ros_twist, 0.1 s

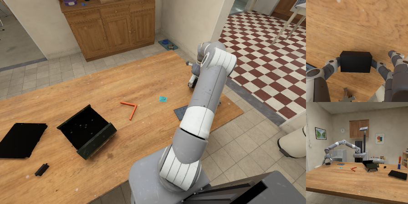R 559 -502 73, 0 0 -100, 45 -90 0, 75, tips 0 -54 176, 30 95 176, 0 45 178, -30 95 176. Base. Camera 8 124 781, 56 -26 -79, -42 -91 0

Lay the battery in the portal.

twist: {linear: {x: 0.028, y: 0.047, z: 0.011}, angular: {x: 0.00, y: 0.00, z: 0.17}}
gripper: {position: 0.061}
thumb: {thumb_x: 0.000, thumb_y: 0.000, thumb_z: 0.000}
index: {index_x: 0.000, index_y: 0.000, index_z: 0.000}
middle: {middle_x: 0.000, middle_y: 0.000, middle_z: 0.000}
ring: {ring_x: 0.000, ring_y: 0.000, ring_z: 0.000}
cmd_vel: {linear: {x: 0.000, y: 0.000}, angular: {z: 0.00}}
